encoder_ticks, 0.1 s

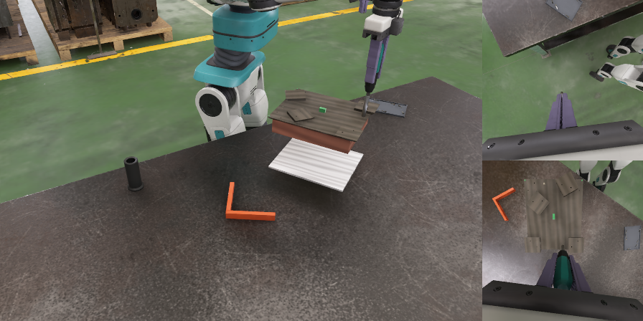R joints 104 44 -95 64 -83 99 -146, 565 -358 313, 0 0 -100, 24 97 0, 27. L joints 68 73 -54 110 -91 107 -15, 399 390 261, 0 1 -100, -76 -65 0, 2. Torso joints 399. Base. Camera 673 -1458 802, -33 73 -59, 91 41 0
3236,2547,970,2776,1104,3176,387,27,2823,2881,1437,3298,1010,3264,1877,2,399,0,0,2048

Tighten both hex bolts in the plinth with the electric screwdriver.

3238,2551,969,2780,1105,3177,677,0,2823,2882,1437,3298,1010,3264,1877,0,399,0,0,2048
